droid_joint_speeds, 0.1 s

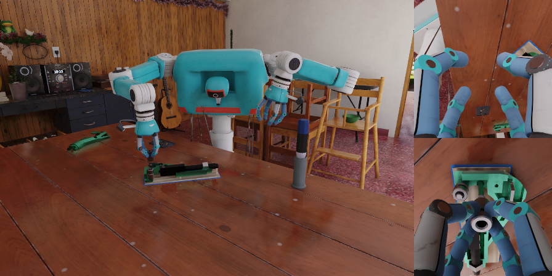R joints 76 35 -67 68 -97 88 69, 561 -170 860, -2 2 -100, -92 39 3, 13, tips 0 -14 122, 12 0 123, 0 13 122, -14 0 123. L joints 54 65 -37 116 -85 92 77, 410 240 959, 0 -29 -96, 96 28 -9, 45, tips 0 29 124, 30 0 123, 0 -30 123, -29 0 123. Torso joints 408. Base. Camera 1456 238 1216, -93 -20 -30, -21 98 -2

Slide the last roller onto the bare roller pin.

[-0.02, -0.04, -0.02, -0.04, -0.02, -0.04, 0.00, 1.00, 0.000, 0.000, 0.000, 0.000, 0.000, 0.000, 0.000, 0.000, 0.000, 0.000, 0.000, 0.000, 0.00, 0.00, 0.00, 0.00, 0.00, 0.00, 0.00, 0.64, 0.000, 0.000, 0.000, 0.000, 0.000, 0.000, 0.000, 0.000, 0.000, 0.000, 0.000, 0.000, 0.000, 0.000, 0.000, 0.00]
